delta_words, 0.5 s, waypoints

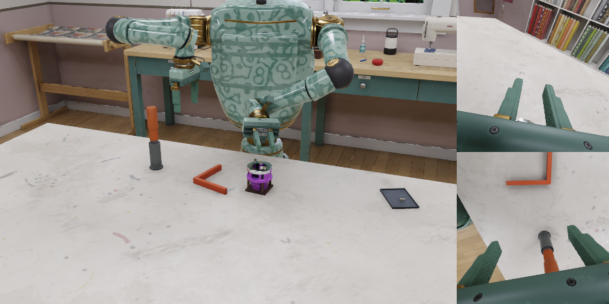R -141 464 1450, -1 100 0, -44 0 -90, 96. L 102 547 1295, 8 21 -97, -99 -8 -10, 30. Base. Camera 705, -1 40 92, 100 1 0

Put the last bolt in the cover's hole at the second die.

R right 0 L left 11 down 7 near 134 tipaway 4 cw 27 tipleft 16 B500500500
